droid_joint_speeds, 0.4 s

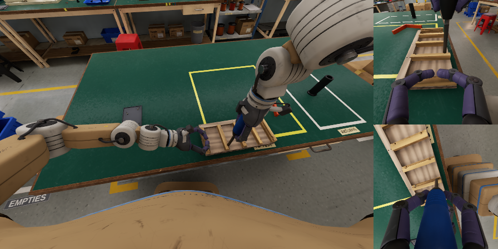R joints 124 23 -108 127 -68 19 23, 309 -173 147, 0 0 -100, -98 17 0, 24, tips 0 -20 146, 0 21 146. L joints 56 26 -92 109 -12 -16 145, 321 -88 50, 16 -89 -42, -98 -18 0, 4, tips 0 10 130, 0 -10 131. Torso joints 419. Base. Head 0 57. Camera 98 0 515, 54 0 -84, 0 -100 0

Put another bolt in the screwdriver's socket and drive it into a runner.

[0.00, -0.01, 0.00, -0.01, 0.00, 0.00, 0.00, 0.93, 0.000, 0.000, 0.000, 0.000, 0.000, 0.000, 0.00, 0.00, 0.00, 0.00, 0.00, 0.00, 0.00, 0.97, 0.000, 0.000, 0.000, 0.000, 0.000, 0.000, 0.000, 0.000, 0.000, 0.000, 0.00, 0.00]
